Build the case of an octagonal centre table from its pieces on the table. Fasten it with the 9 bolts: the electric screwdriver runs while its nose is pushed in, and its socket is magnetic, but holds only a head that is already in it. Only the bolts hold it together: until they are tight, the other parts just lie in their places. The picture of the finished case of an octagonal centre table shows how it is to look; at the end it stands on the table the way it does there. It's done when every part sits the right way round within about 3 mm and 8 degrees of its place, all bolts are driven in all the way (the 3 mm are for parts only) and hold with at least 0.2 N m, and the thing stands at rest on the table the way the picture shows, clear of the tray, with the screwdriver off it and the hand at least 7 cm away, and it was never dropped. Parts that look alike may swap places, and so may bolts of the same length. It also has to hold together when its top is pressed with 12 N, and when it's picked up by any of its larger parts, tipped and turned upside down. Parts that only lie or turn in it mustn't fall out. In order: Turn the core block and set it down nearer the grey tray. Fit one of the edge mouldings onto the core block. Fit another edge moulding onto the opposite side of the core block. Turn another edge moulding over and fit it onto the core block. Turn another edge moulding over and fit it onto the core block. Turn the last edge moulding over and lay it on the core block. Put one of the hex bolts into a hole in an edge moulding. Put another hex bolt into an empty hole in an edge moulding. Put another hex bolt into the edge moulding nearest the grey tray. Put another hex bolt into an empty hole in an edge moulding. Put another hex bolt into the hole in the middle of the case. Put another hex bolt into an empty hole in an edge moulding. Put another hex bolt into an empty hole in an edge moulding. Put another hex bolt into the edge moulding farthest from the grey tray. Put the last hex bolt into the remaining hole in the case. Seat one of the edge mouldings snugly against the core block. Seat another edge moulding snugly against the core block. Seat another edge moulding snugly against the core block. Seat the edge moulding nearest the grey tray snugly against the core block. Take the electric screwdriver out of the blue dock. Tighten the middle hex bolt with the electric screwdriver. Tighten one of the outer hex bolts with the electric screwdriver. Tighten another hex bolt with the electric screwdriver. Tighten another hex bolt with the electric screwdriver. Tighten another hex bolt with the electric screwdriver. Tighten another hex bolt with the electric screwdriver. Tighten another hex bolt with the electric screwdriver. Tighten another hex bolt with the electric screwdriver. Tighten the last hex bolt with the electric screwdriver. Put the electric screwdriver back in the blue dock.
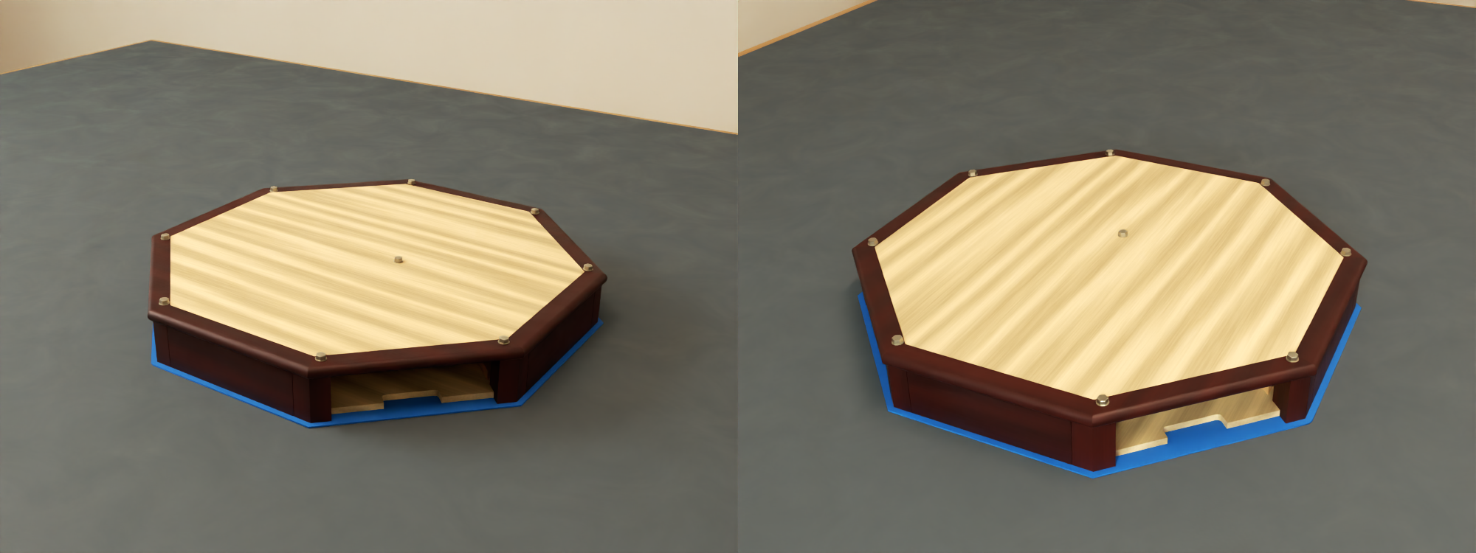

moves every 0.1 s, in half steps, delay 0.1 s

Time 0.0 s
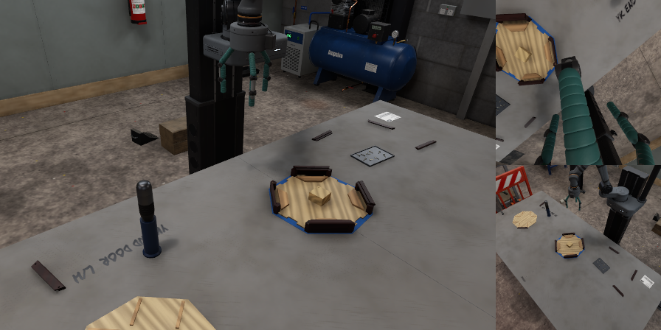C531 R503600507500600500425500434128e498489553

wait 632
R500502500
R500508500
R500518500e500518500
R500528500e500534504
R500538500e500542504
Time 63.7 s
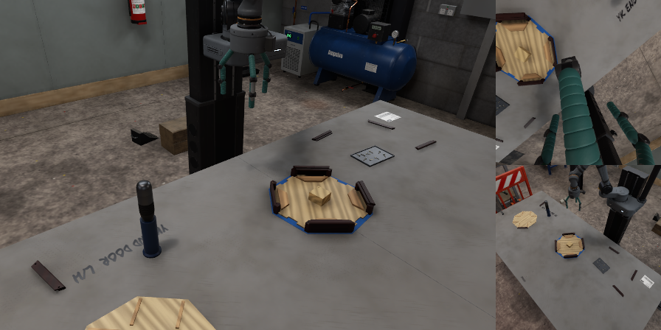C531 R503602507500600501425500434128e498491552

R500546500e500548502
R500554500e498556500
R500560500e498564502
R500566500e500574506
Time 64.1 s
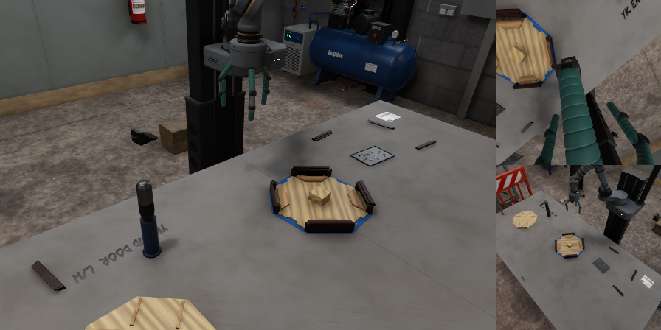C531 R503612507500600500425500434128e498501552

R500570500e501584510
R500572500e501592516
R500570498e502600524
R500570498e502608532
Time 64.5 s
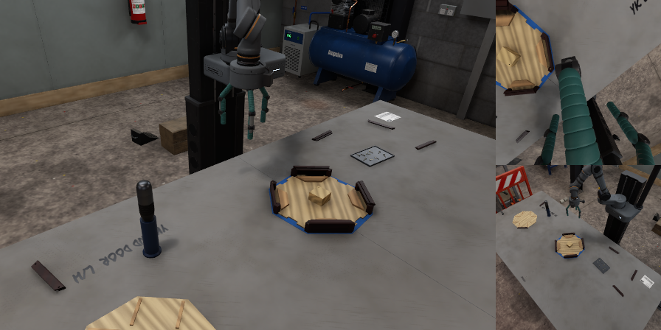C531 R503627507499600500425500434128e498512549

R498566500e505612540
R498562500e509614545
R500556500e514612551
R500548498e520608555
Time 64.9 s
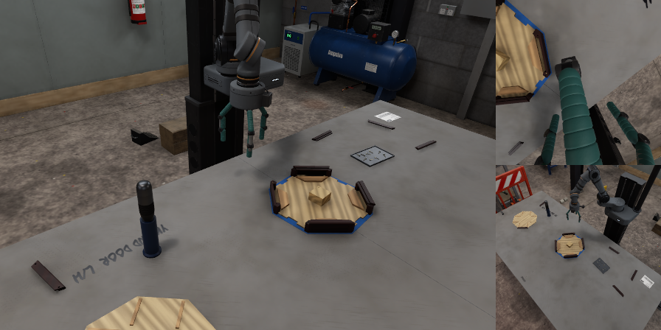C531 R503642507499600500425499434128e496524546

R498538498e524598556
R500530498e524588556
R502520498e520578553
R498510500e515564547
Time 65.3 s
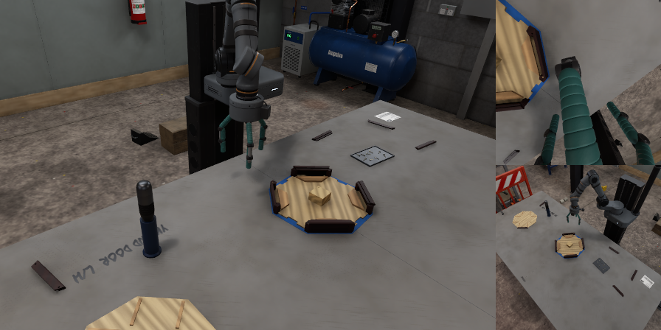C531 R504651507499600500425499434128e496533547

Re509550539
Re506536528
hold
hold
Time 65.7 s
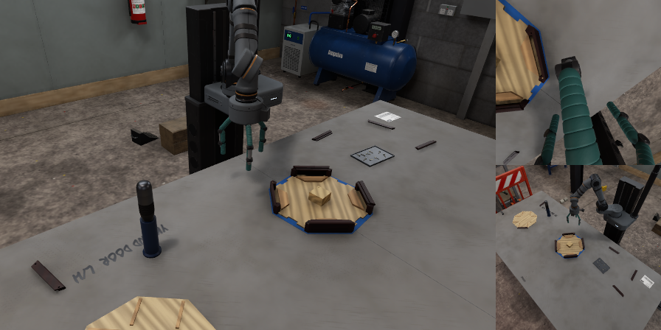C531 R503652507500600500425500434128e498541553

hold
hold
hold
hold
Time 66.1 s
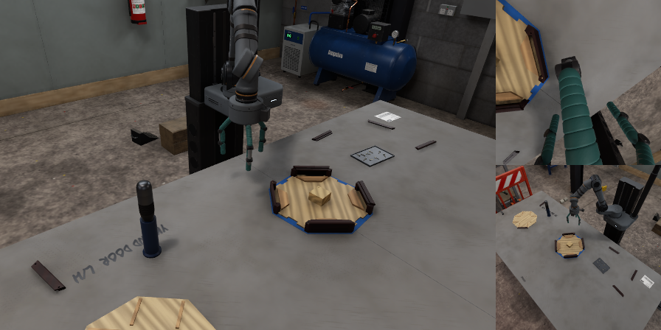C531 R503652507500600500425500434128e498541553

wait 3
R508496497500502500500
R523486492500506500500
R547486485500516500490
R574496477500532500500
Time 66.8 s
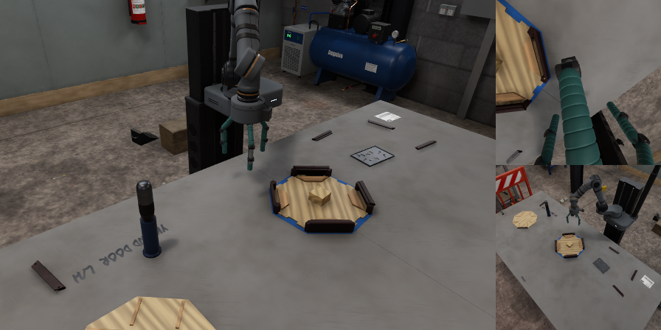C531 R506650506500600500423500436128e500541553

R594506471500542500482
R602512468500546500500
R602512470500546500490
R600510471498546500500
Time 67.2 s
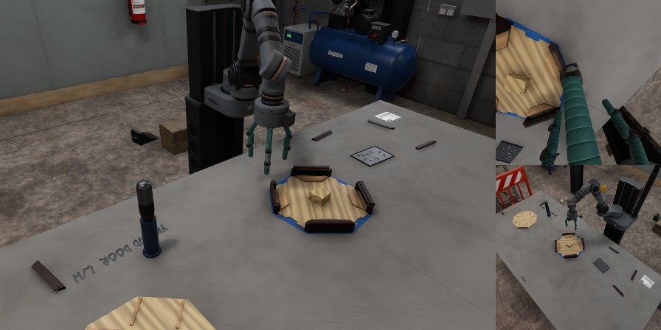C531 R524651500499600501408500461110e512544547

R600508471498544498489
R602508470498544498500
R600508469498546498489
R596508471498544498500
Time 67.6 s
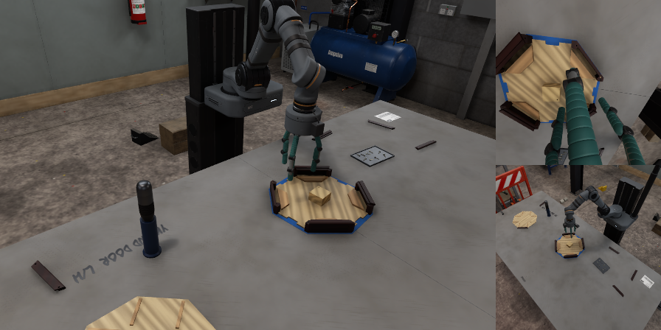C531 R546653494499600501400499495094e527551541

R578512476498536500497
R549520484498522500500
R522520492498508498500
R504510498
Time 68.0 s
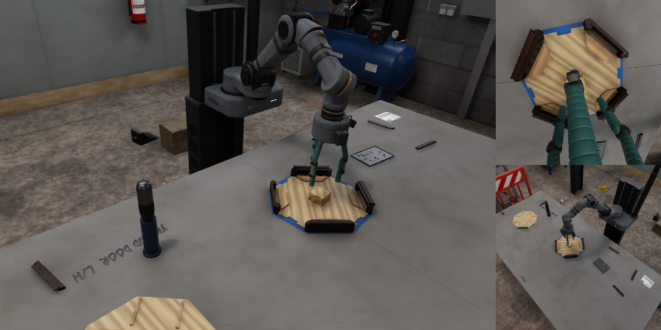C531 R563656489499600501402498522085e539559536

R500502500
hold
hold
hold
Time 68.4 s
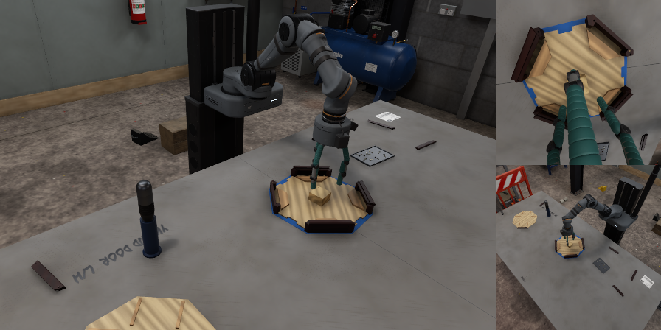C531 R564657489500600500402500522085e539559536

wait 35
R500502500
R498516500
R498532502
R498540500
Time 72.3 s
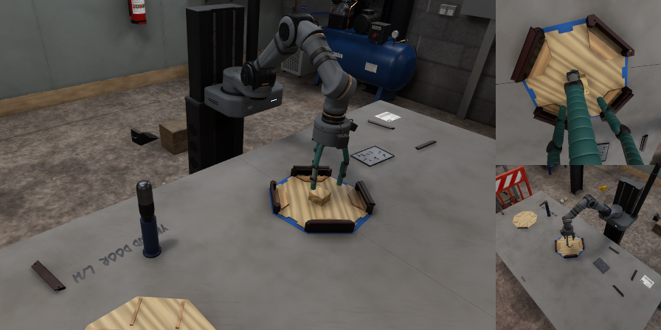C531 R564658489500600500402500522085e539559536

R498542500
R498538500
R500536500
R500532500
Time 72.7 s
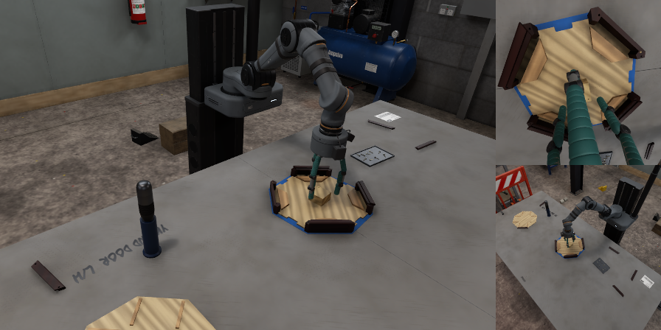C531 R563667489500600500402500522085e540562533

R500526502
R500514500
hold
R500500500500502500500
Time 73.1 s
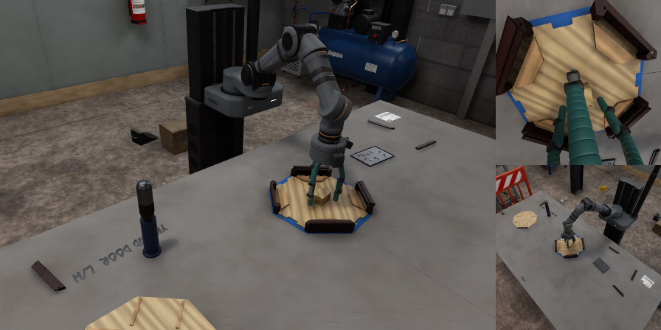C531 R564673489500600500402500522085e541565531

hold
hold
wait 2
R500500500500500500465
hold
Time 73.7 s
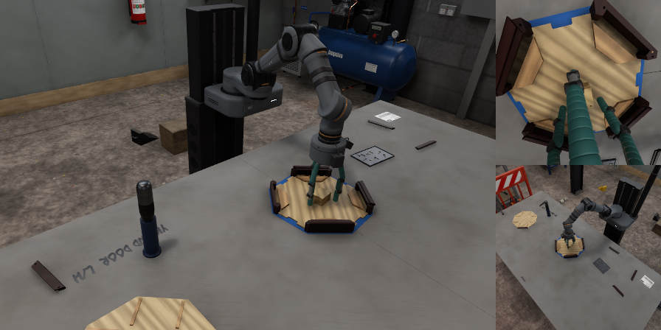C531 R564673489500600500403500523085e541565531

hold
hold
hold
R500500498
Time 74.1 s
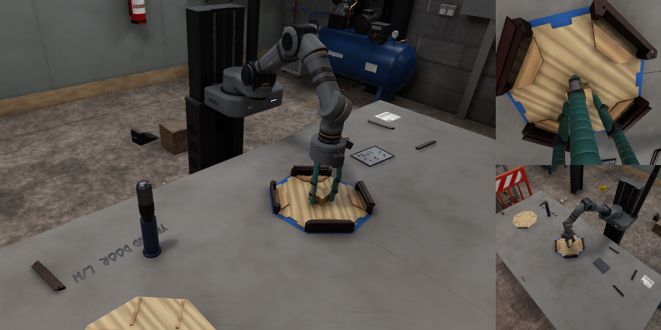C531 R563673489500600501403499523060e541565531

hold
hold
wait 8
R500496498
R500488498
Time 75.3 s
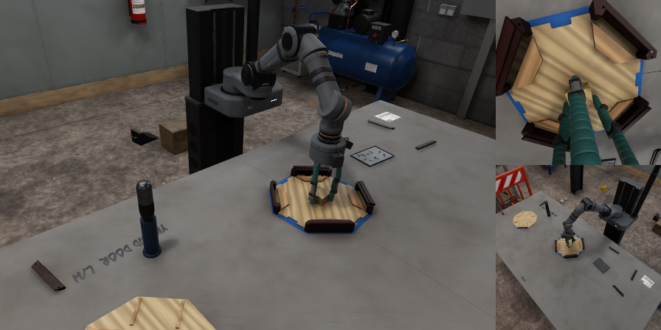C531 R563673489500600501403500523059e541565531

R500480498
R500474498
R500472502500502500500
R500476504500504500500
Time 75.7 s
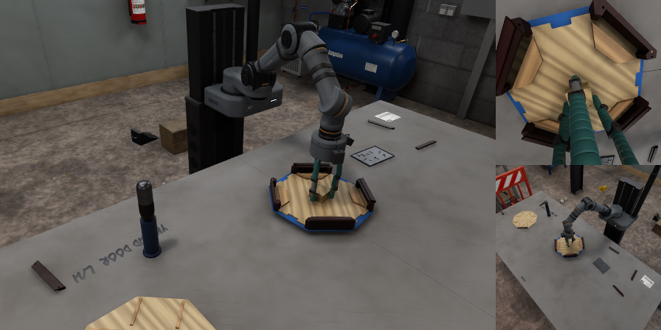C531 R563669489500600500403499523059e541563532

R499482510500510500500
R497486520500522500500
R496488530500534500500
R495492538500544500500
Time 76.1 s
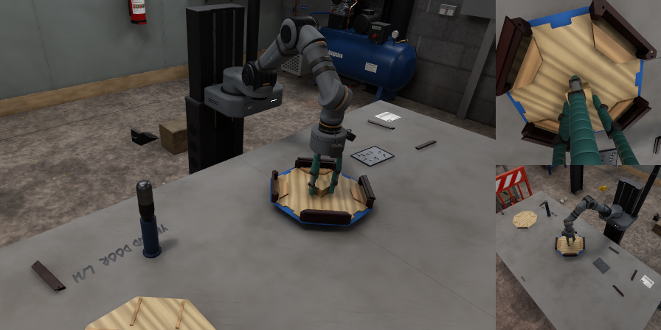C531 R563666492500600500406500535059e540560535

R495494544502550500500
R493496547502552500500
R494498549502552500500
R494498549500552500500
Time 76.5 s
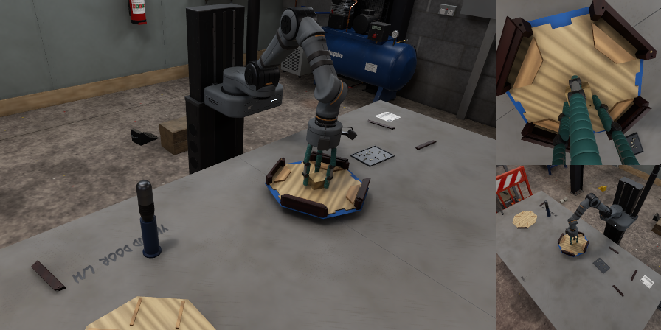C531 R562665501500600500427500568059e540555541

R494498549500554500500
R494496549502554500500
R496496548502552500500
R496498548502552502500
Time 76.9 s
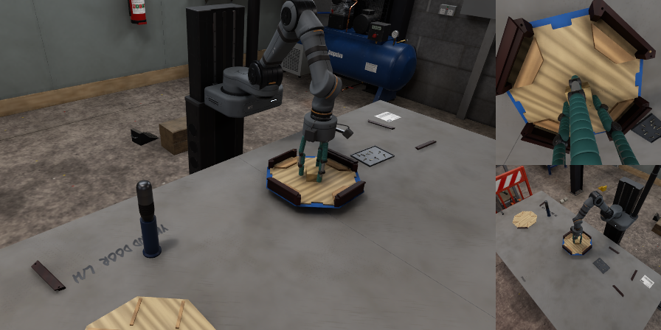C531 R561665512500600500461500592059e541550548

R496498548500554502500
R496498548500554500500
R494498549502552500500
R493498545502550500500
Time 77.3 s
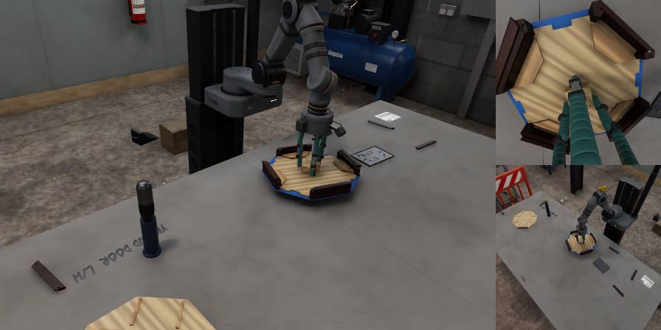C531 R560665522500600500502500600059e542547556

R497502538500544500500
R498506528500530500500
R497510516502516502500
R498514506
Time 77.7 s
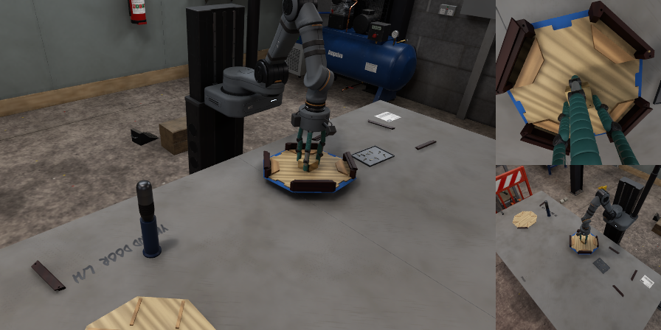C531 R559667530500600500531500595059e542545561

R500518502500502500500
R500518502
R498514502
R498510500
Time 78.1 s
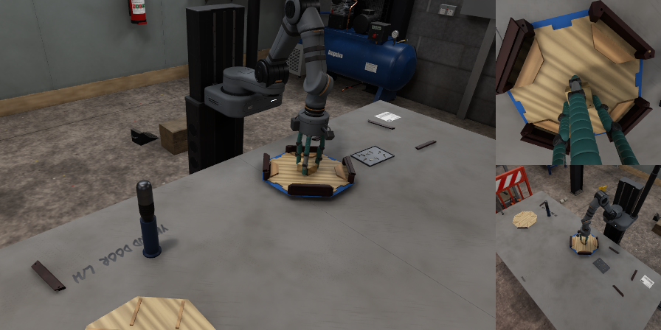C531 R559671530500600501532499595059e544547558

R500508498
R500506500
R500504500
hold
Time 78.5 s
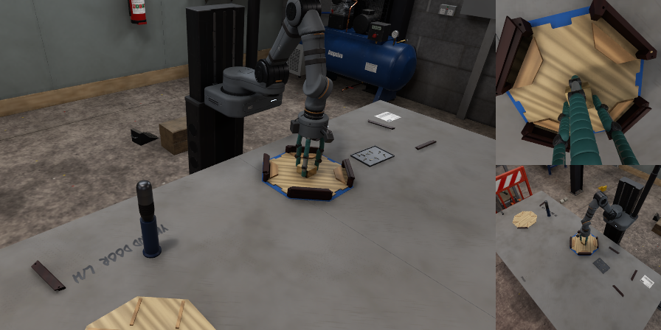C531 R559673530500600500532500595059e545548557

hold
hold
hold
hold
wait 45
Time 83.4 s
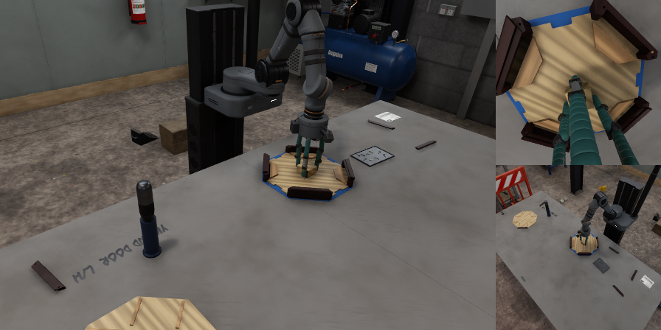C531 R559673530500600500532500595059e545548557

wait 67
R500500500498500500507
hold
R500502500500500500514
R500502500502500500508
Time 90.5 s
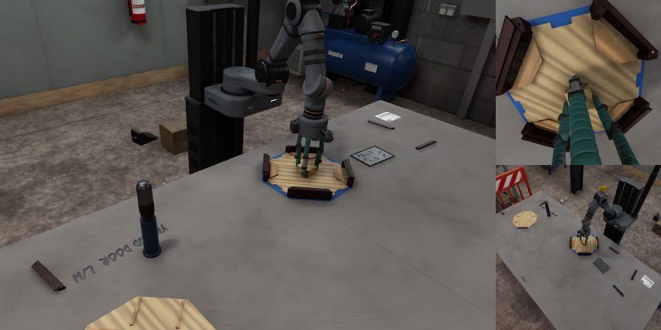C531 R559673530500600500532500595061e545548557

hold
hold
R500500500500500500510
R500498500
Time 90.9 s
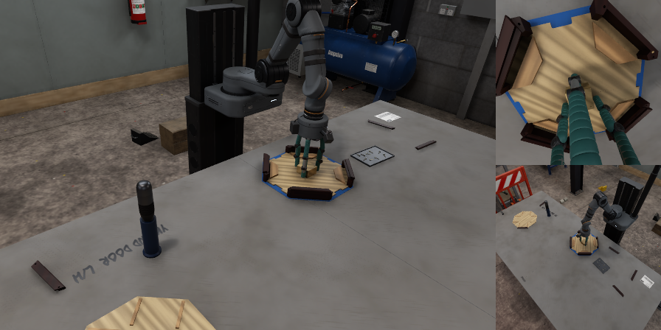C531 R559673530500600500532500595068e545549556

R500480500
R500454502
R502444502
R502450500
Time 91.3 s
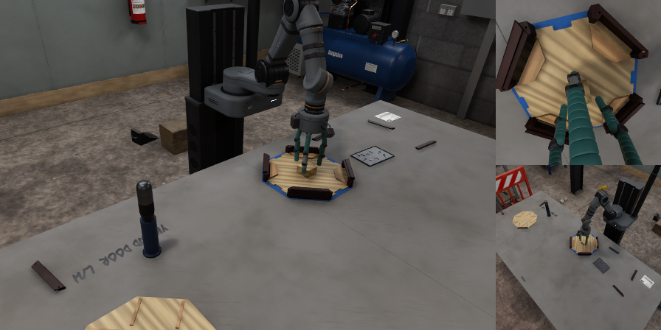C531 R559667530500600500532500595078e543546560

R500468498
R500486498
R500498500
hold
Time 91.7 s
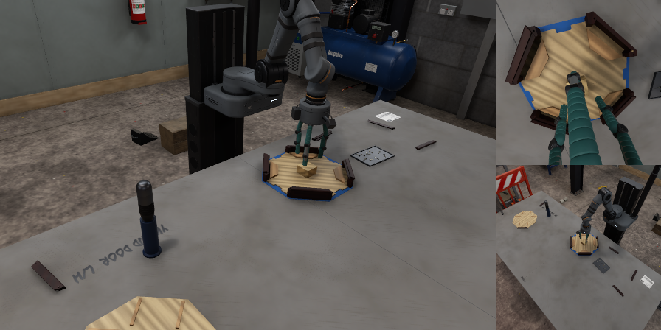C531 R559661530500600500532500595078e541543565

hold
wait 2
B500498500
B500488500
B500473500
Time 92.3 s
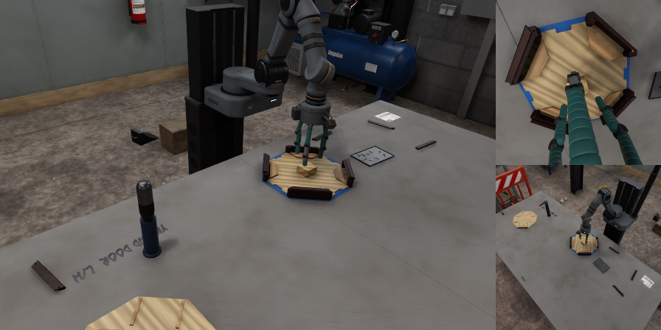C531 R558661530500600500532500595078e540543565

R496500496500500500500 B500460500
B500458500
B500466500
B500482500
